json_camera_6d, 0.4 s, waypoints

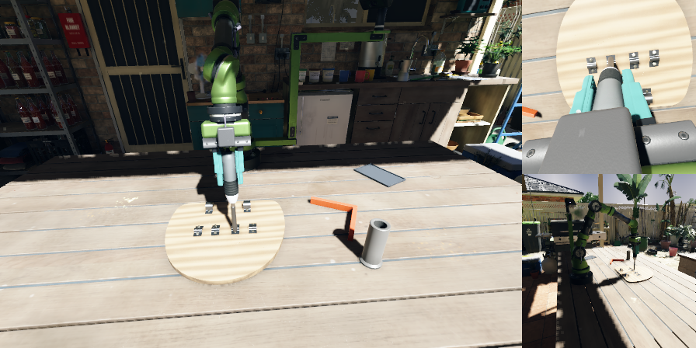R -67 9 524, 4 95 31, -99 7 -10, 32. Camera 422, -2 -88 -47
{"arm": {"position": [-0.067, 0.009, 0.524], "rotation": [0.112, 0.305, -0.946, -0.993, 0.068, -0.095], "gripper": 0.032}}

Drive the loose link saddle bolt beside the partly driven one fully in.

{"arm": {"position": [-0.068, -0.003, 0.518], "rotation": [0.118, 0.309, -0.944, -0.992, 0.076, -0.099], "gripper": 0.000}}
